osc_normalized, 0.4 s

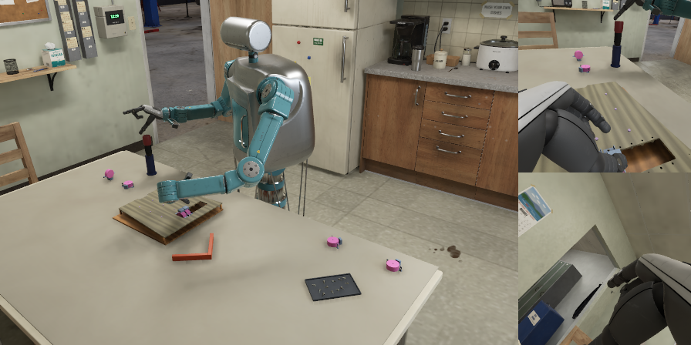R 538 -330 256, 88 0 -48, 48 0 88, 72, tips 15 -12 123, 15 105 124, 6 44 74. L 437 199 98, -58 -37 -73, -52 86 -2, 19, tips 15 -23 124, 15 -71 125, 6 -43 74. Base. Camera 661 1682 899, -31 -85 -43, -94 35 -3

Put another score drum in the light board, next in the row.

[0.000, 0.000, 0.000, 0.000, 0.000, 0.000, -0.50, 0.000, 0.000, 0.000, 0.000, 0.000, 0.000, 0.000, 0.000, 0.000, -0.194, 0.063, 0.042, -0.018, -0.371, -0.222, 0.59, 0.000, 0.000, 0.000, 0.000, 0.000, 0.000, 0.000, 0.000, 0.000, 0.000, 0.000, 0.000]
